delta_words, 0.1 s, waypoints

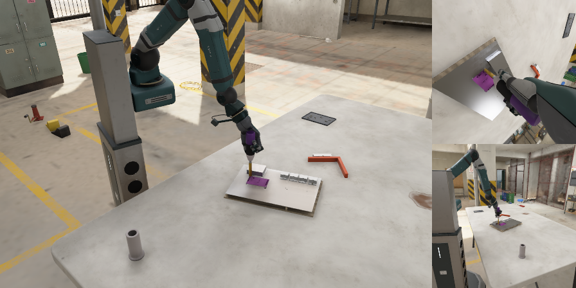R 117 664 1130, 19 53 -82, 61 59 53, 0, tips 71 93 77, 22 46 84, 5 40 72. Base. Camera 815, -2 48 88, 100 4 0

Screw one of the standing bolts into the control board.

R up 1 away 1 ccw 1t493503502i500499494m501501493 B500500501
